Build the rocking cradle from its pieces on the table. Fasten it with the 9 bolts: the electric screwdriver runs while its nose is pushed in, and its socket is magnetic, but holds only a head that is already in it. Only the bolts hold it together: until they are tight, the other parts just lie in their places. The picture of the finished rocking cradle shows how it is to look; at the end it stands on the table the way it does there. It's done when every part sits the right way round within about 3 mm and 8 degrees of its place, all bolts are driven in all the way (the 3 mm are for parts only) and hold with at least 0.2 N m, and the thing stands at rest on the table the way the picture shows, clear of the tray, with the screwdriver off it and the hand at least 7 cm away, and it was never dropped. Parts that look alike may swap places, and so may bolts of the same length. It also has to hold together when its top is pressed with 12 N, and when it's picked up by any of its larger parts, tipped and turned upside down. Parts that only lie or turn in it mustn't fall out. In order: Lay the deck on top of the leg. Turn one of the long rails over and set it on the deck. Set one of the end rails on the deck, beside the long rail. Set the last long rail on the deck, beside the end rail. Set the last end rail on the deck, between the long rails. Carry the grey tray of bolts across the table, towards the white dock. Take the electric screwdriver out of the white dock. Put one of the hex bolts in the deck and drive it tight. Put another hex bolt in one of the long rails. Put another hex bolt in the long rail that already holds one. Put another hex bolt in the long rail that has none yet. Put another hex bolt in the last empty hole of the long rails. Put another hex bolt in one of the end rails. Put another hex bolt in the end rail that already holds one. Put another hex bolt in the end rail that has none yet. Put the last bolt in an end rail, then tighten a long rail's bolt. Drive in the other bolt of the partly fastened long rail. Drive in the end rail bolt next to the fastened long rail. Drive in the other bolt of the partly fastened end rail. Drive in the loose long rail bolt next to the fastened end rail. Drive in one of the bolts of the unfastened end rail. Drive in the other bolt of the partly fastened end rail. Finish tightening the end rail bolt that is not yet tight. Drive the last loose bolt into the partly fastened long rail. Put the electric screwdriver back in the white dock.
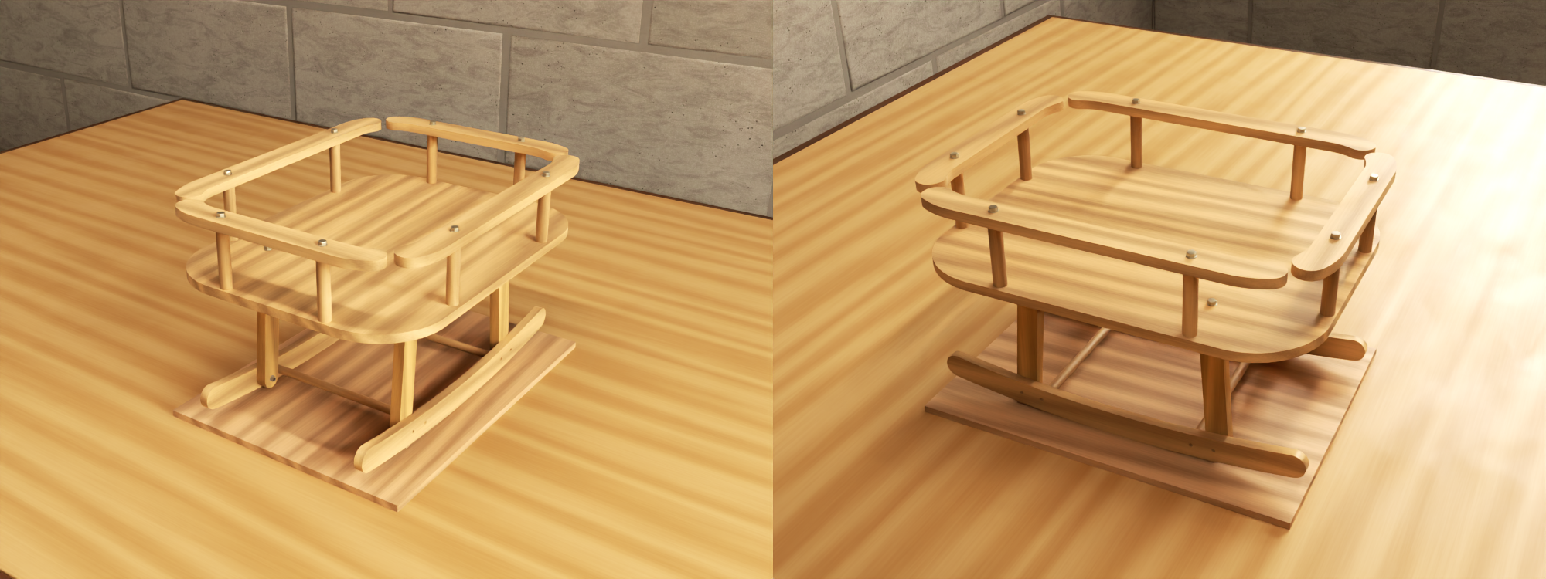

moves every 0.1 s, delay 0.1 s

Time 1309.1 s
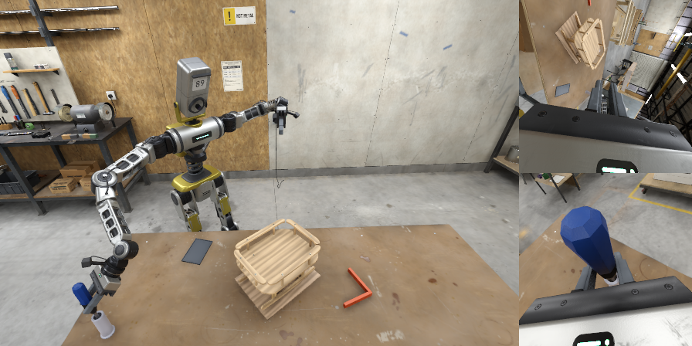C531 R352694366444561443429500570032e348624449 L525614542493542410497409458013e502616654

R501512500
R500509501
R500507501
R499505501
R499503500
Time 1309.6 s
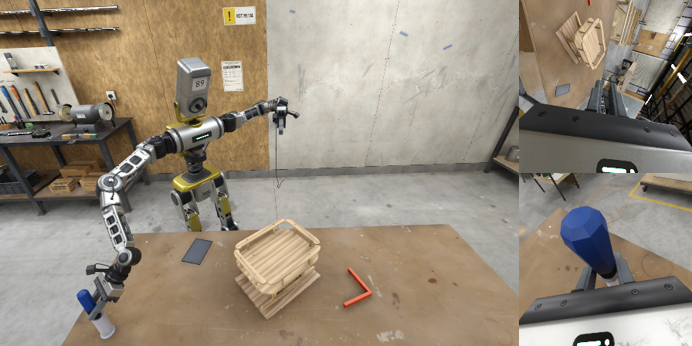C531 R353702366444561443428500570032e352628449 L525614542493542410497409458013e502616654

hold
R499502500500500500522
hold
hold
hold
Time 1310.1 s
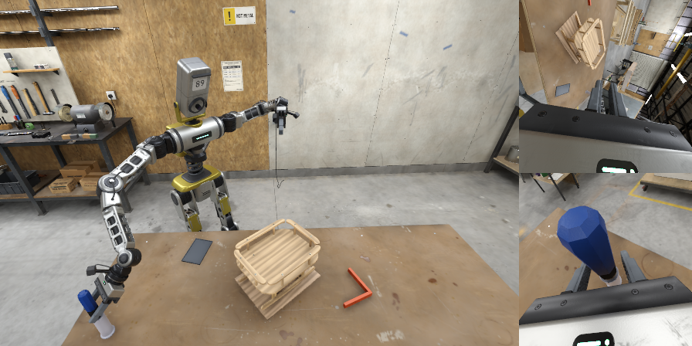C531 R352703366444561443429500570054e352628449 L525614542493542410497409458013e502616654

hold
hold
hold
R500500500
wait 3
R503497502
R506494505
R509490508
R511486511
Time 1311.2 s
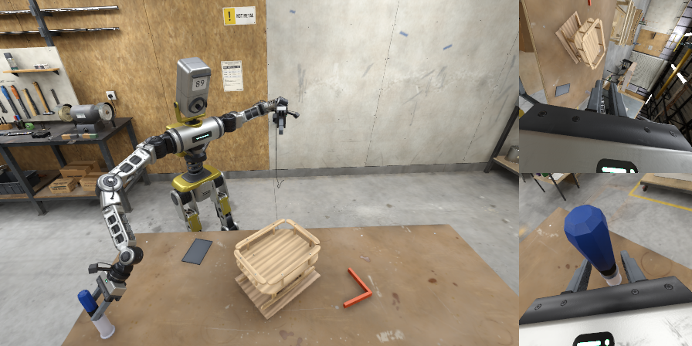C531 R354701368445561443428500570054e352627449 L525614542493542410497409458013e502616654

R514483515
R516481518
R514478516
R511475513
R509471509
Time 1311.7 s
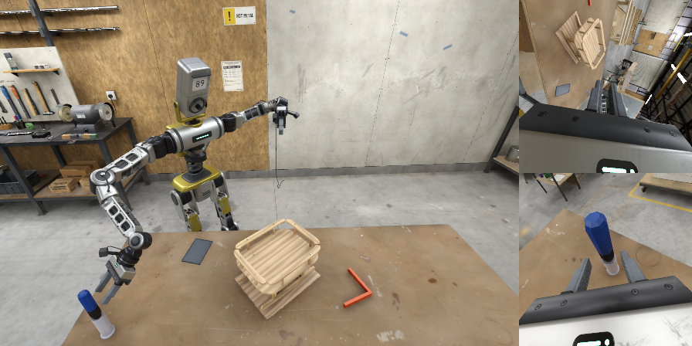C531 R362690376445561443428500570054e346623450 L525614542493542410497409458013e502616654

R506468505
R503469503
R501473502
R501480501
R501487500
